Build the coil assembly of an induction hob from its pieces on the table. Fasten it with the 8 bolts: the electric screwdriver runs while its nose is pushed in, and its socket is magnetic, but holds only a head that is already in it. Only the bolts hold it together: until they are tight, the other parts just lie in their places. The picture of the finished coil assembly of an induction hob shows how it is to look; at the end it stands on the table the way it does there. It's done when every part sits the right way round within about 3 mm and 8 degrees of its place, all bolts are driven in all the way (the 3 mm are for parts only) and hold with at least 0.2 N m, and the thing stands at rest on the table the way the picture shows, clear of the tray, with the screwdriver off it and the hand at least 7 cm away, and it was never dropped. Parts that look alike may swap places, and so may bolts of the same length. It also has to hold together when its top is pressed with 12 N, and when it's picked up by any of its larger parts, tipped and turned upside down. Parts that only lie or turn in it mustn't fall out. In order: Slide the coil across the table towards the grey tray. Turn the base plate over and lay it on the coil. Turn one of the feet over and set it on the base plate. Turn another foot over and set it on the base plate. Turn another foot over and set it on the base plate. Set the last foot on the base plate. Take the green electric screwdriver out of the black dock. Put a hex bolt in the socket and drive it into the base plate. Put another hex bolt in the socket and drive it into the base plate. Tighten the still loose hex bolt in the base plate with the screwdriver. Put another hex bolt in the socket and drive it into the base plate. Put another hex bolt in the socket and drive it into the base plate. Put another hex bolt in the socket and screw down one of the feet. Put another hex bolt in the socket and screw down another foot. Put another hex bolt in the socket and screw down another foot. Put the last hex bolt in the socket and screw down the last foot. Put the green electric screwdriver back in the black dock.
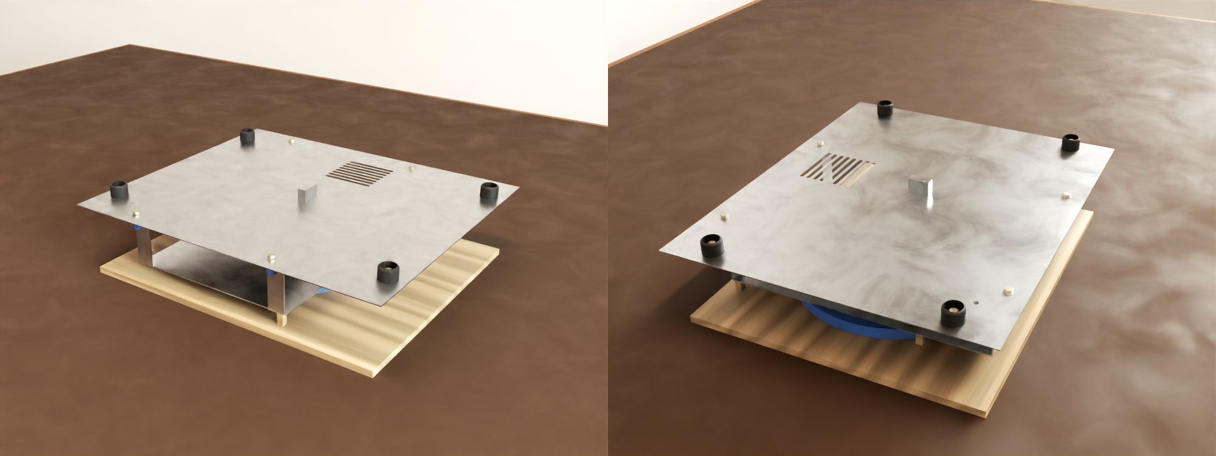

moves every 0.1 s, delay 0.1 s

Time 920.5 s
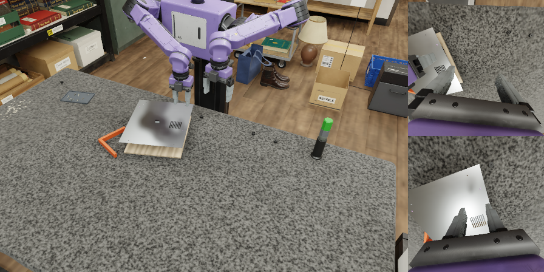C541 R483700531499600499598501482044e430618591 L519676511499600500584501446094e593607550

R526510516500461500500
R525511516500460500500
R525511515500461500500e506516495
R525511515500461500500
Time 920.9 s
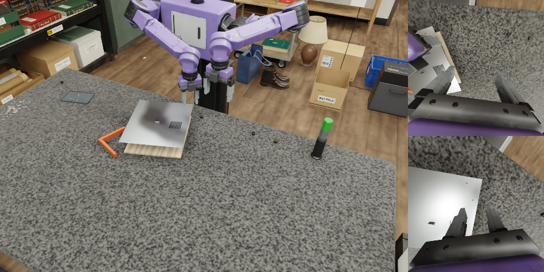C541 R491703537499600499596501529044e432623590 L519677511500600500585500447094e593609550

R525512516500461500500
R524511516500461500500
R523511515500462500500e508517496
R520515512500468500500
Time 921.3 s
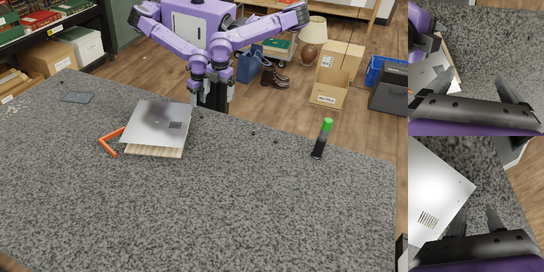C541 R500707542499600499571501570044e435628588 L520677511500600500585500447094e593609550

R515521509500475500500
R509524505500486500500
R504522503
R501514501
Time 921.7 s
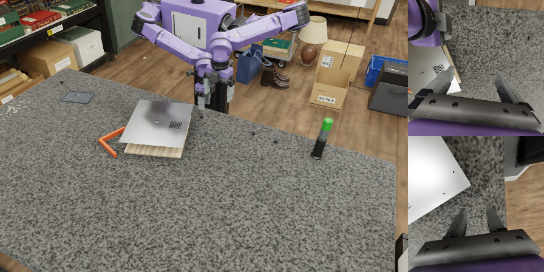C541 R506714545499600499544501590044e438634587 L520677511500600500585500447094e593609549

R500507501
hold
R500500501500499500500
hold
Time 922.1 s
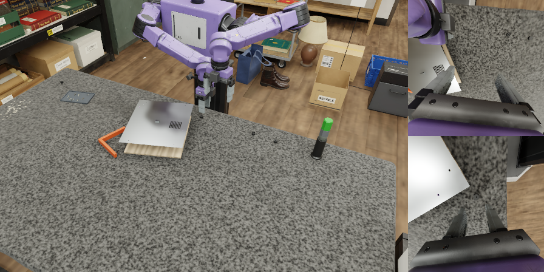C541 R506718546500600499543501590044e438636587 L520677511500600500585500447094e593609549

hold
hold
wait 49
R500500500500500500495
R498504501
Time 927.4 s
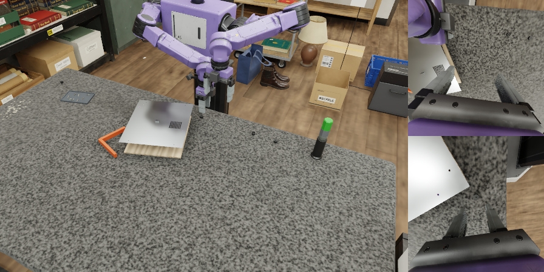C541 R506718546499600499542501591044e438636587 L520677511500600500585500447094e593609549

R495511504500500500495e494507500
R492518507
R491523508500501499495
R492522506
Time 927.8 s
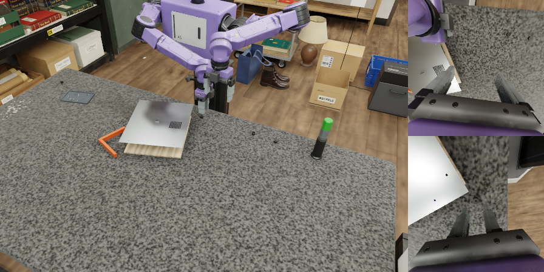C541 R505722547499600499542501591028e437638587 L520677511500600500585500447094e593609549

R496518504500500500497
R498512502
R500508501
R500506500e499508500
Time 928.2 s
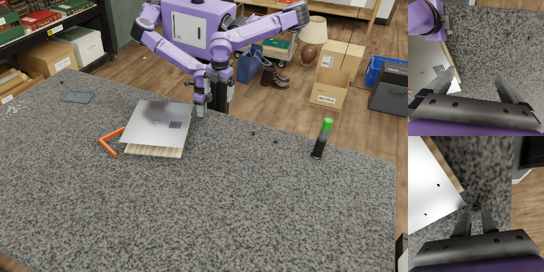C541 R503728548500600500543501590025e436640587 L520677511500600500585500447094e593609550

R499505500
R499504500e496512500
R499503500500500500495 Le499498499
R500503500e497511501
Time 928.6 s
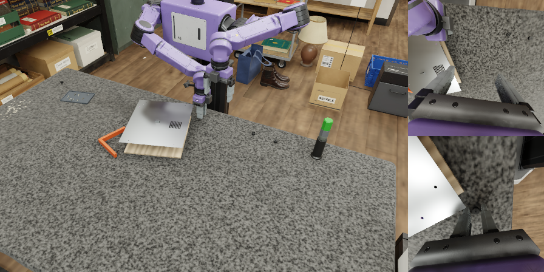C541 R503730548500600499543501590025e435643587 L520677511500600500585500447094e593609550

hold
R500502500500500500495
hold
R500500500500500500495
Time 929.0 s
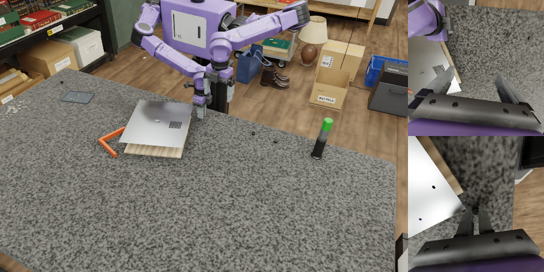C541 R503730548500600500542500591016e435646587 L520677511500600500585500447094e593608549

hold
R500500500500500500495
R500500500500500500504
hold
L500500500500500500495
R500494500 L496500502503499501500e498505498
R500484500 L491501506508497503500e497510493
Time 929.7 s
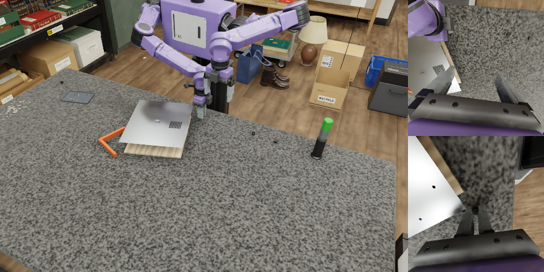C541 R503730548499600500542500591015e435646587 L520677511500600500585500447093e593608549

R500469500 L484503512515495506495e495515487
R499456499 L478504516521493508500e492514483
R494447501503502496500 L472506520527491510495
R487443504508506490500 L467506522531490512500
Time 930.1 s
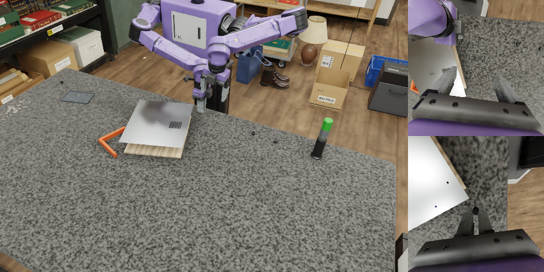C541 R503721548500600499542501591015e433641587 L515677514494599515587512452084e592612546

R477446507513510482500 L463505524533488513495
R470453510519513475500e439504518 L460504524534487512500
R465460511522515471500 L460503524534485511495
R463464511523516469500 L460504522534483510500
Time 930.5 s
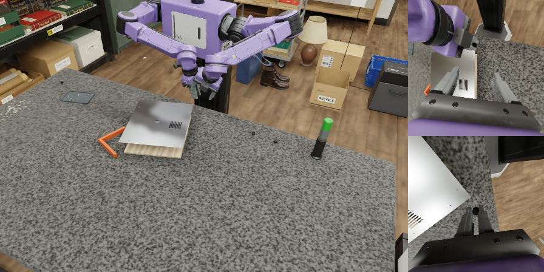C541 R497703550518598510550482585015e418635591 L503679522477584548589539474074e585613539

R462468509522518469500e440528534 L462504521534481508495
R462474509520520468500 L463503520534480507500e488518485
R461481508517522468500 L463503520533479505495
R459486506515524468500e451537553 L462501518533478504500
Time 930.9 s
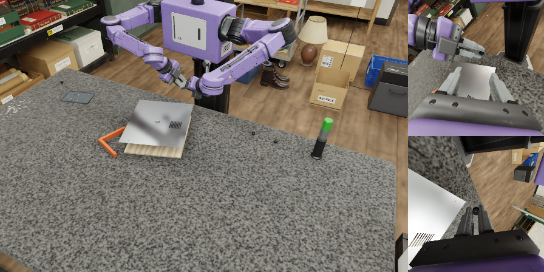C541 R482690554560576525551439561015e397643602 L488681531455552572585550517059e579619534

R458492505513526469500 L463503516533478501495
R457494503513527470500 L464502514532477500500
R456494502512528471500 L465502513532477497495
R456495501511530473500e477530565 L465503513532477496500
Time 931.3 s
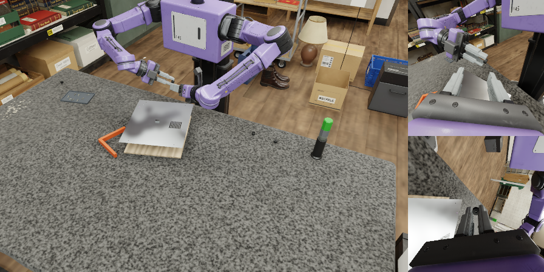C541 R468686556589545511539415536015e381656621 L475681536435523572575536556049e576626530

R455496500510532474500 L465504513531478495495
R454497499510534476500 L465505514529479496500
R454497498510534478500 L467504514522483497495
R454496498509533479500 L470503515514489498500
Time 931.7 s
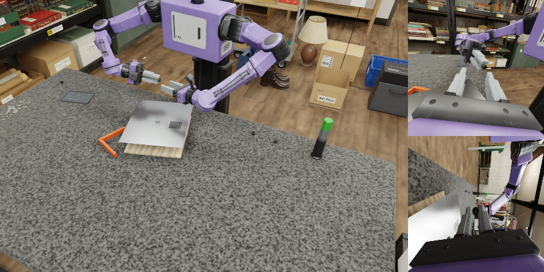C541 R452684556596517478520403514015e374664644 L462683541419503558558507581039e574632528

R466497495508528482500 L476502514506495499495
R485498490506521487500 L482501511
R503499487504513492500 L488500508500499500495
R512500488 L491500505
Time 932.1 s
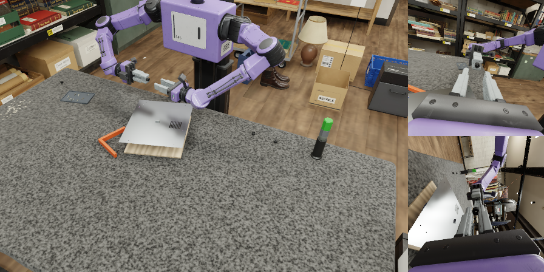C541 R442683554587503452504400502015e373666660 L455683545415499553553499585034e569635526

R512500491 L495500504500500500495
R510501494
R506501496
hold
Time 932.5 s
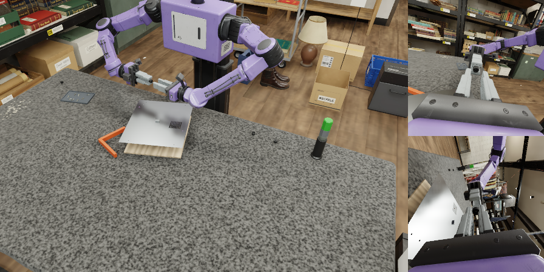C541 R446683550585501447501400500015e374668658 L452683546415499553553499585024e567636525

hold
hold
L499499500500500500503
hold
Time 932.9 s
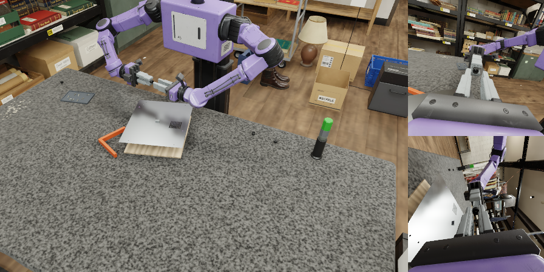C541 R447683550585501447501400500015e374668657 L452683546415499553553499585025e567635525

L500500500500500500496
hold
hold
L500500500
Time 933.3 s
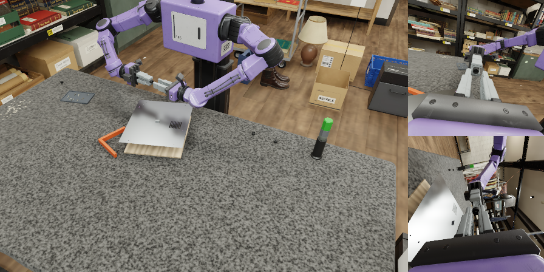C541 R447683550585501447501400500015e374668657 L452683546415499553553499585023e567635525

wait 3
L499500501
L497499502
L495499503
L494499503
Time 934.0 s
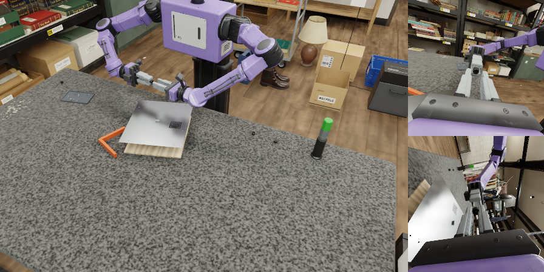C541 R447683550585501447501400500015e374668657 L452683547415499553553499585023e567636525

L494500503
L494500503
L494501503
L494500503
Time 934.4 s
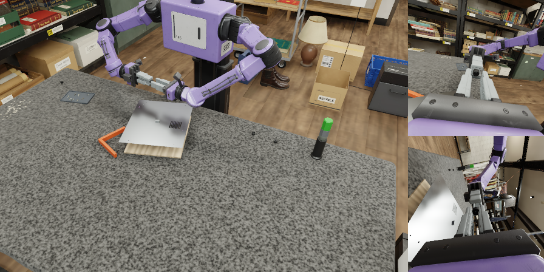C541 R447683550585501447501400500015e374668657 L450683548415499553553499585023e565636524

L494500503
L495500503
L496500503
hold
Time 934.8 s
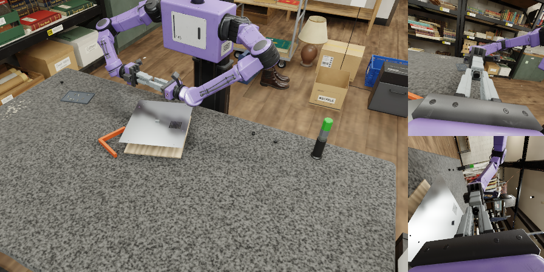C541 R447683550585501447501400500015e374668657 L447683549415499553553499585023e564636524

hold
L499500501
hold
L498500502
L498499501
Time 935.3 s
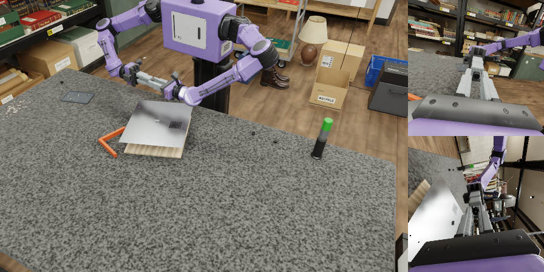C541 R447683550585501447501400500015e374668657 L447683549415499553553499585023e563636524

hold
L499499500
L499500501
L498500501
hold
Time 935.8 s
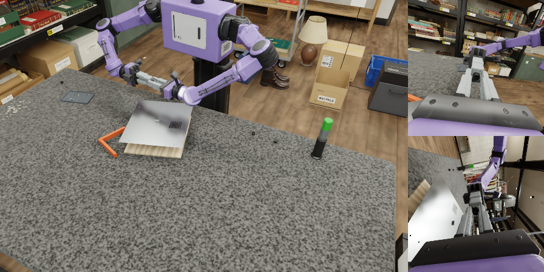C541 R447683550585501447501400500015e374668657 L446683550415499553553499585023e562636524

R500500500 L500500500
hold
hold
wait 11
L500500500500500500495
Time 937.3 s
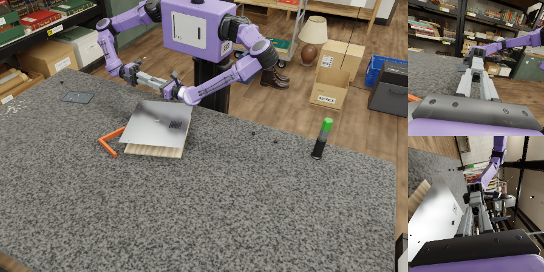C541 R446684550585501447501400500015e374668657 L446683550415499553553499585023e562636523

hold
L500500500500500500495
hold
L500500499500500500495
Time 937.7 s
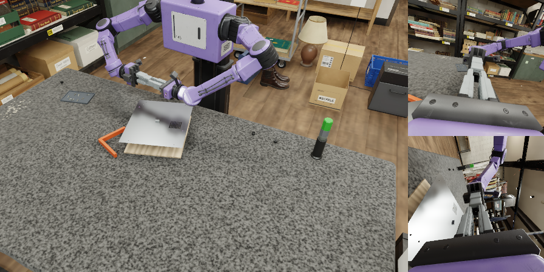C541 R446684550585501447501400500015e374668658 L446683550415499553553499585015e562636523

hold
L500500499500499500495
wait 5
R501500501500500500514
R501500501500500500512
